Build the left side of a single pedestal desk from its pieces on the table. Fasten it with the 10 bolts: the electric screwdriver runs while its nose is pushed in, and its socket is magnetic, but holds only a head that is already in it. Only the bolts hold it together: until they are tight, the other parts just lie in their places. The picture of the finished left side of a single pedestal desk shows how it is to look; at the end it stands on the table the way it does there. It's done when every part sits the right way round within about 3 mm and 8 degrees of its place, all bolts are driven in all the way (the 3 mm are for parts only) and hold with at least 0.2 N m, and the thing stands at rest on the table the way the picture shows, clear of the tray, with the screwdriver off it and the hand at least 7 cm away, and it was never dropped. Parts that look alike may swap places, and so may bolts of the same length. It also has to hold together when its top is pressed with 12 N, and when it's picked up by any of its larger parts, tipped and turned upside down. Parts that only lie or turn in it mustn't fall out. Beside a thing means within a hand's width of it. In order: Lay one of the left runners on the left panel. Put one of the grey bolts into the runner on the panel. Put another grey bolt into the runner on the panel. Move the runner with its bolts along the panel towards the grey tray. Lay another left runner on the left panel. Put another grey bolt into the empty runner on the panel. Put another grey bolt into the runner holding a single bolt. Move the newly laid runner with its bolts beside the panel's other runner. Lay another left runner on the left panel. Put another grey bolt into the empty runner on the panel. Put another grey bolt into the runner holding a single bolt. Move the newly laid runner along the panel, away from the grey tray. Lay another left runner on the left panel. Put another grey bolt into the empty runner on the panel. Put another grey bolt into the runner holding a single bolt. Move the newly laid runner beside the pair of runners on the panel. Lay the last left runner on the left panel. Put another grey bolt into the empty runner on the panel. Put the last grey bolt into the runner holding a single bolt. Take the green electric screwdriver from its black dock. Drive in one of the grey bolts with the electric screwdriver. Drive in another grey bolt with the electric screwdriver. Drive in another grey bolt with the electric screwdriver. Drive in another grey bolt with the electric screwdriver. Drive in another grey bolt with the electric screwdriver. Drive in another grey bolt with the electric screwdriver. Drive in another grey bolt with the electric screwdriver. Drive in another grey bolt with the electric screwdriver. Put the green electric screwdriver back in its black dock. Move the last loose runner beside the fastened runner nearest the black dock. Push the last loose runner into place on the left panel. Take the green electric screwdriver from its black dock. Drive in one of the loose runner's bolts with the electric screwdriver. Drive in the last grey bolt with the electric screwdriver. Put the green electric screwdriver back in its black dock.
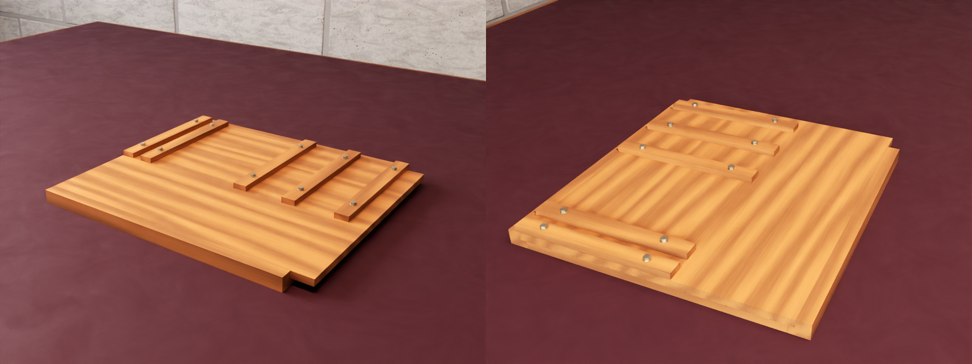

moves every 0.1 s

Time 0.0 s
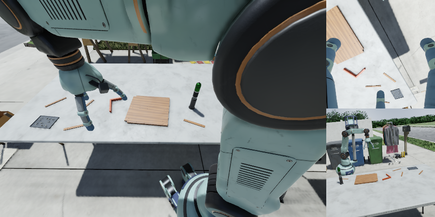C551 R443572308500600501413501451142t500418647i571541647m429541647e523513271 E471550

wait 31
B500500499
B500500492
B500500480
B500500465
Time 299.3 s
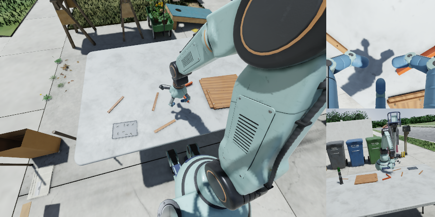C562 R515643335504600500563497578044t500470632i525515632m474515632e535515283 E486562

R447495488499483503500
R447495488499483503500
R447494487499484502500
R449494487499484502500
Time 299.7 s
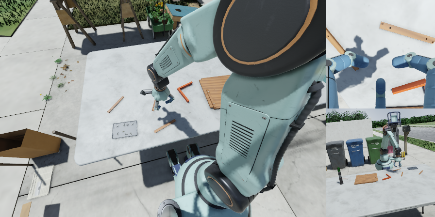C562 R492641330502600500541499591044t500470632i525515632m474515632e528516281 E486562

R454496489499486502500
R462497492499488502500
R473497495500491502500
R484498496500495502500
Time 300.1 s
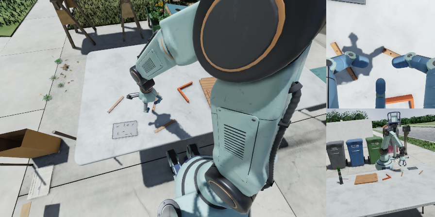C562 R477639326501600500525500597044t500470632i525515632m474515632e522518281 E486562

R493499498
R498500500
hold
R500500500500500500500
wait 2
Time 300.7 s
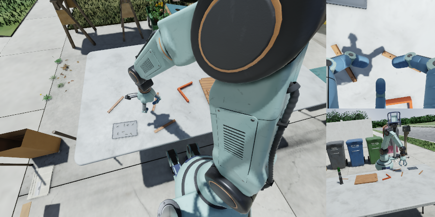C562 R476639326500600500525500597044t500470632i525515632m474515632e522518281 E486562

hold
hold
B492497500
B479492500
B465486500
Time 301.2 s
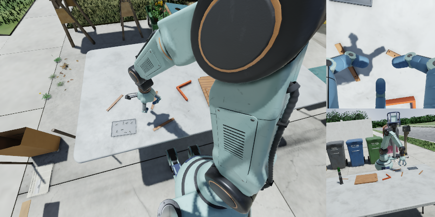C562 R476639326500600500525500597044t500470632i525515632m474515632e521518282 E486562

B456482500
B455482500
B461485500
B474490500
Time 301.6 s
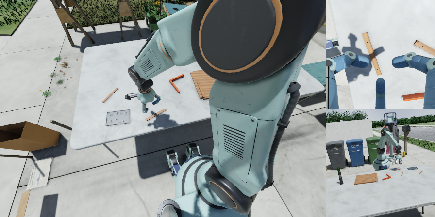C562 R476639326500600500525500597044t500470632i525515632m474515632e520518283 E486562

B489496500
hold
hold
hold
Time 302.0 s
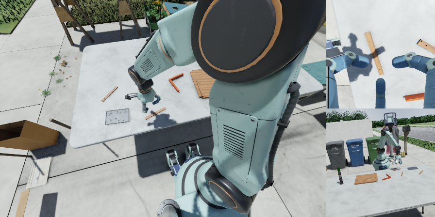C562 R476639326500600500525500597044t500470632i525515632m474515632e522518281 E486562

hold
hold
hold
hold
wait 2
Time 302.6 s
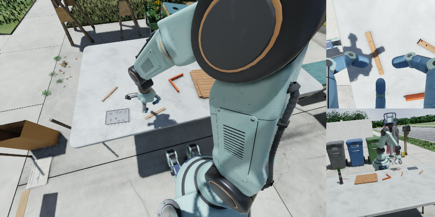C562 R476639326500600500525500597044t500470632i525515632m474515632e522518281 E486562

hold
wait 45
R501504500500496500500
R504512500500488500500
R507521500500478500500t500499501i499500500m501499500
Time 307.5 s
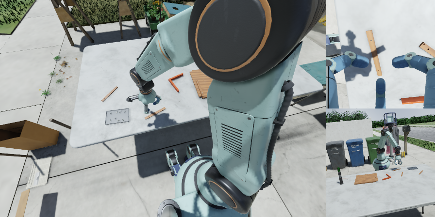C562 R477643326500600500512500599044t500470632i525515632m474515632e521518282 E486562

R510530500500468500500t500503499i494496497m507496497
R512535500501463500500t500508496i488493493m513493493
R512536500501463500500t500512494i485491492m516491491
R510532500501469500500t500499501i504503503m495503503
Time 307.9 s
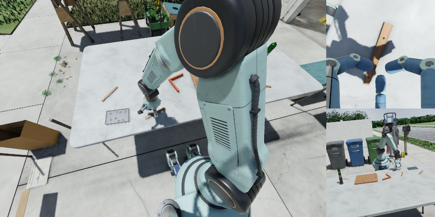C562 R482658326500600500460500592018t500479628i513507626m487507626e518524289 E486562

R506524500500482500500
R503517500500492500500t500494504i510506506
R500510500
R500505500
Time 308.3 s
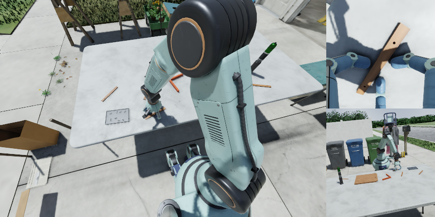C562 R483664326500600500449500586039t500472632i523514632m476514632e515528293 E486562

R500502500
R500502500500500500500t500501499i497498499m503498499
Rt500504498i494496497m507496497
hold
Rt500501500i498499499m502499499
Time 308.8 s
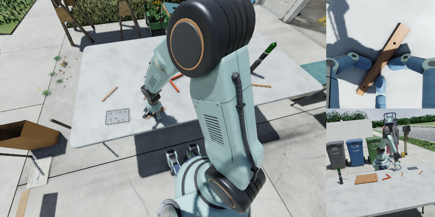C562 R483665326500600500449500586029t500475631i519511630m481511630e515528293 E486562

Rt500496502i505503502m495503502
Rt500495503m494503503
hold
Rt500496503i503502502m497502502
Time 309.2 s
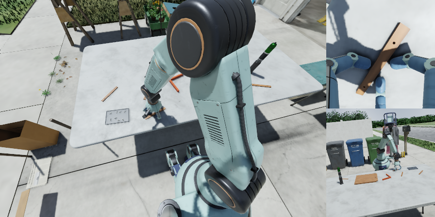C562 R483664326500600500449500586037t500473632i523513632m477513632e515528293 E486562

hold
Rt500496502i501501501m497502501
R500503500i501501501
hold
Rm498502502
Ri502501501
hold
Rt500497502m498502502
hold
Ri502502502
Rt500497503
Rm497502503
Ri503502502
Rt500504501i497498501m503498501
Rt500505500i496498500m504498500
Rt500512500i489494500m511494500
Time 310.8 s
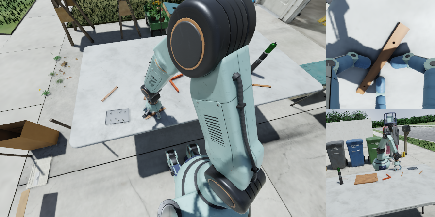C562 R483664326500600500449500586036t500474633i522513633m477513633e515528293 E486562

Rt500511500i490494500m510494500
Rt500501500i499500500m501499500
R500503500t500498499i499499498m501499498
hold
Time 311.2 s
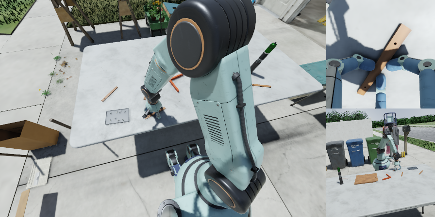C562 R483664326500600500449500586021t500481632i516510632m484510632e515528293 E486562

R500501500t500501500i497498499m503498499
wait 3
Rt500502500
R500500499
Ri499498499m501498499
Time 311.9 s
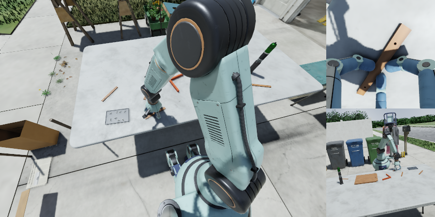C562 R483664326500600500449500586018t500481632i514509631m486509631e515528293 E486562

hold
hold
hold
hold
hold
hold
Rt500502499
hold
hold
Rm501497499
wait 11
Ri499497500
hold
hold
hold
hold
hold
Rm501498500
Ri500497499
hold
hold
hold
R500500500
R500499500
R500498500m500498499
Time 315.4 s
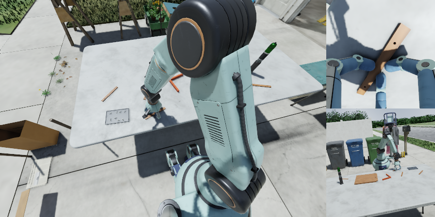C562 R483664326500600500449500586018t500481632i514508632m487509632e515528293 E486562

R500498500
R500498500
R500497501
R500496500
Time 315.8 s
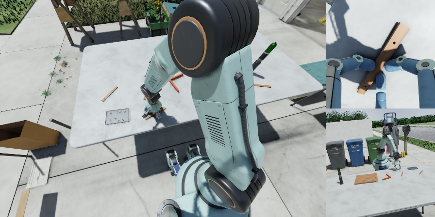C562 R483663326500600500449500586018t500481632i514508632m487509632e516527292 E486562

R500494500
R500491500
R500488500
R500486500
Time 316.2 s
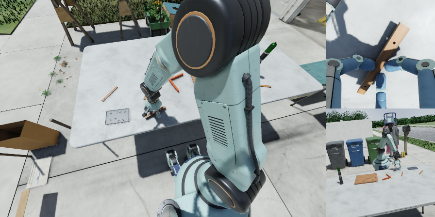C562 R483659326500600500449500586018t500481632i514508632m486509632e517525290 E486562

R500485500m500497500
R500486500
R500489500i500498499
R500493500m500498499
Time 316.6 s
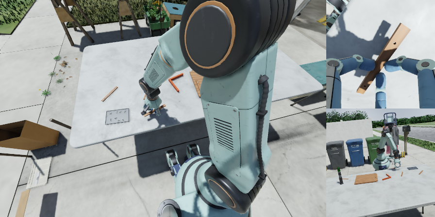C562 R483653326500600500449500586018t500481632i514508632m486508632e520522287 E486562

Ri498499499m501499498
hold
hold
Ri499498499
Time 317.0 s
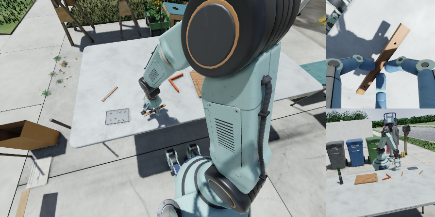C562 R483653326500600500449500586017t500481632i513509631m487509631e520522287 E486562

hold
Ri500498499
hold
hold
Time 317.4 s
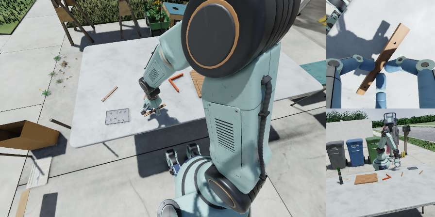C562 R483653326500600500449500586017t500481632i513508631m487509631e520522287 E486562

B506503500
B518509500
B531515500
R498501503 B541520500
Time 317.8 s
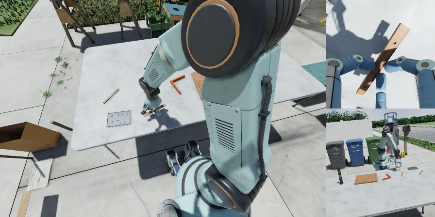C562 R483653326500600500449500586017t500481632i513508631m487509631e519522288 E486562

B544522500
B539520500
B528514500
B513506500
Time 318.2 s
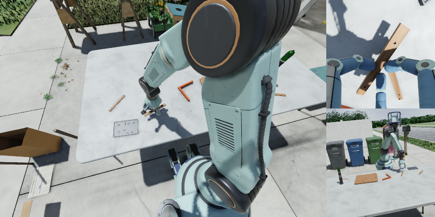C562 R483653326500600500449500586017t500481632i513508631m487509631e521522286 E486562

R502499498
hold
hold
hold
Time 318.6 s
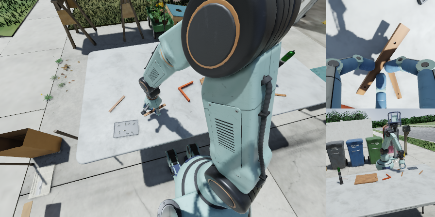C562 R483653326500600500449500586017t500481632i513508631m487509631e520522287 E486562

hold
hold
hold
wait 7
R501500500
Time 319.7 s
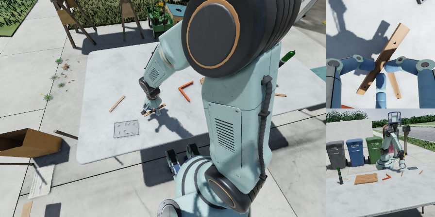C562 R483653326500600500449500586017t500481632i513508631m487509631e520522287 E486562

R503500501500501500500
R505500502500502500500
R509500502500504500500
R513500503500505500500
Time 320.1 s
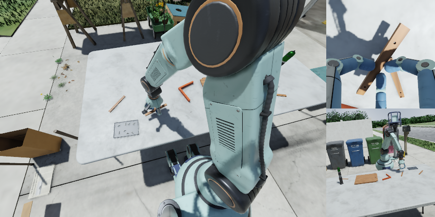C562 R486653327500600500452500588017t500481632i513508631m487509631e521521287 E486562

R516500504500506500500
R519500505500507500500
R522501505500508499500
R523501505500509499500
